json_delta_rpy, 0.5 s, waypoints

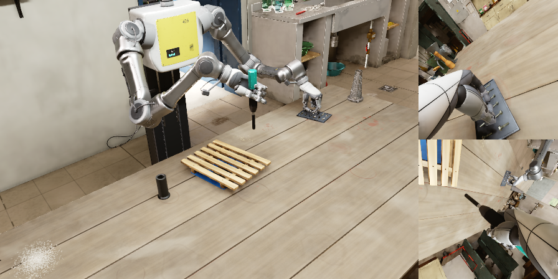R 754 -74 336, 95 14 -28, -26 85 -45, 0, tips 25 81 121, 25 87 106, 6 53 84, -13 48 79. L 538 473 26, 0 0 -100, -97 -24 0, 0, tips 18 -39 122, 19 -62 124, 6 -47 80, -11 -43 71. Base. Camera 1603 -912 876, -71 50 -50, 61 79 -7

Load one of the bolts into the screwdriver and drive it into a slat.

{"right": {"position": {"x": -0.7, "y": -0.1, "z": 0.8}, "rotation": {"roll": 0.0, "pitch": 0.3, "yaw": 0.0}, "thumb": {"thumb_x": 3.5, "thumb_y": 15.1, "thumb_z": -12.1}, "index": {"index_x": -0.2, "index_y": -7.7, "index_z": -1.6}, "middle": {"middle_x": -0.1, "middle_y": -0.3, "middle_z": -4.5}, "ring": {"ring_x": -0.2, "ring_y": 0.3, "ring_z": -3.2}}, "left": {"position": {"x": 0.6, "y": -3.4, "z": -17.6}, "rotation": {"roll": 0.0, "pitch": 0.0, "yaw": 0.8}, "thumb": {"thumb_x": 0.0, "thumb_y": 0.2, "thumb_z": 0.1}, "index": {"index_x": -0.1, "index_y": 0.0, "index_z": 0.0}, "middle": {"middle_x": 0.3, "middle_y": 0.4, "middle_z": -0.3}, "ring": {"ring_x": 0.0, "ring_y": 0.0, "ring_z": 0.1}}, "base": {"forward": 0.0, "left": -0.1, "turn_left": 0.0}}
